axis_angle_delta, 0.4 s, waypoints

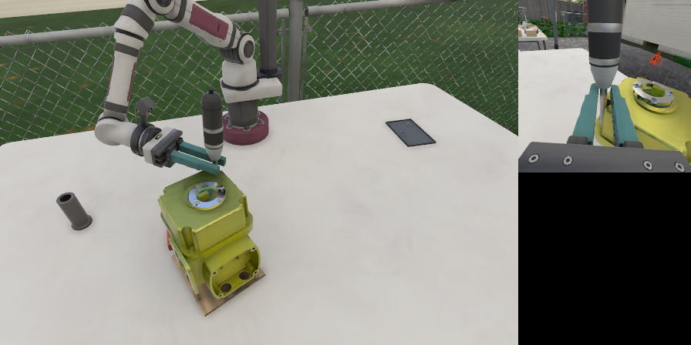R 418 -121 207, 55 82 -15, 83 -56 0, 17. Camera 866 -125 561, -74 15 -65, 22 97 -4

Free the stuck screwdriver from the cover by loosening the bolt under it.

position: 0.2 -0.2 0.0; rotation: 0.00 -0.01 -1.00 17.5
